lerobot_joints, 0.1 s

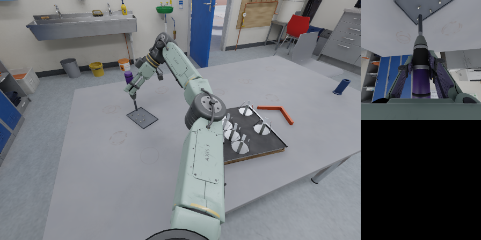R joints 19 93 -71 44 -57 91 112, 880 194 173, -12 70 -70, -99 -15 2, 32. Torso joints 567. Base. Camera 240 -4 543, 74 -3 -67, -4 -100 0
{"j1.pos": 19.3, "j2.pos": 93.4, "j3.pos": -71.4, "j4.pos": 43.9, "j5.pos": -57.4, "j6.pos": 91.0, "j7.pos": 112.3, "grip.pos": 27, "t1.pos": 567.1, "forward.pos": 0.0, "left.pos": 0.0, "turn_left.pos": 0.0}

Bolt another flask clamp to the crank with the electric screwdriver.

{"j1.pos": 13.0, "j2.pos": 93.9, "j3.pos": -71.9, "j4.pos": 36.1, "j5.pos": -57.5, "j6.pos": 93.5, "j7.pos": 107.0, "grip.pos": 17, "t1.pos": 567.1, "forward.pos": 0.0, "left.pos": -0.1, "turn_left.pos": 0.0}
